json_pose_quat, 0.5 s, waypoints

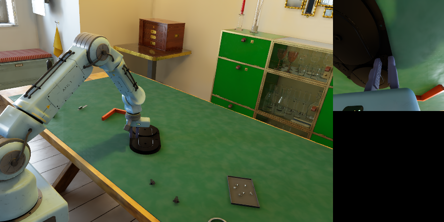R 611 98 18, -1 0 -100, -74 68 1, 16. Base. Camera -94 -701 640, 69 59 -42, 68 -73 8
{"arm": {"position": [0.611, 0.098, 0.018], "rotation": [0.002, 0.403, -0.915, -0.003], "gripper": 0.016}, "base": [0.000, 0.000, 0.000]}

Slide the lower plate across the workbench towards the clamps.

{"arm": {"position": [0.483, 0.235, 0.018], "rotation": [0.002, 0.402, -0.916, -0.003], "gripper": 0.000}}
